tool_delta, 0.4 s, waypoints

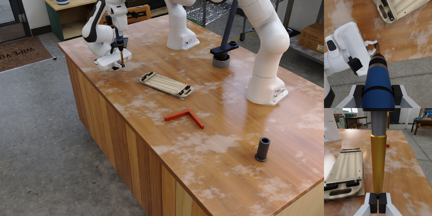R -229 822 1464, 68 14 -72, -73 0 -68, 2. L -226 624 1456, 2 100 0, 40 -1 -92, 37. Camera 917, -1 60 80, 100 2 0

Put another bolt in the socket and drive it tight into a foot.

R501500500501499500498 L501498500499500564463
